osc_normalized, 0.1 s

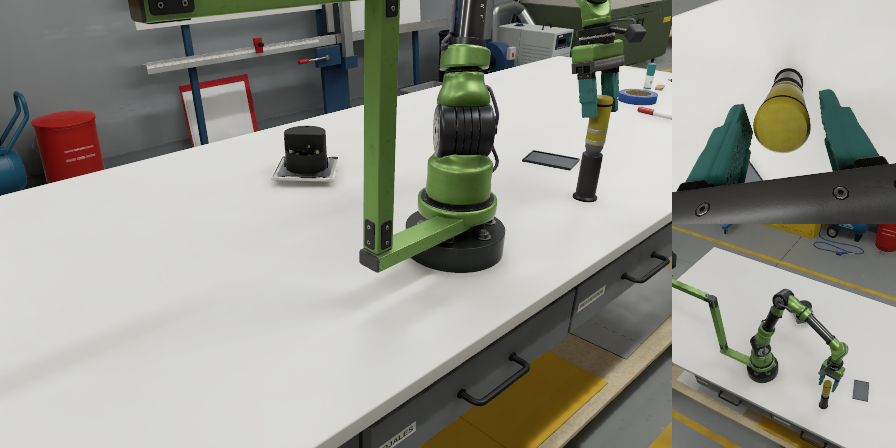R -38 -373 948, -24 3 -97, 11 99 0, 56. Camera -573 751 1269, 69 -58 -44, -65 -76 -2

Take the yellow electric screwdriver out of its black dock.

[-0.010, 0.001, -0.064, 0.000, 0.000, 0.000, -0.15]
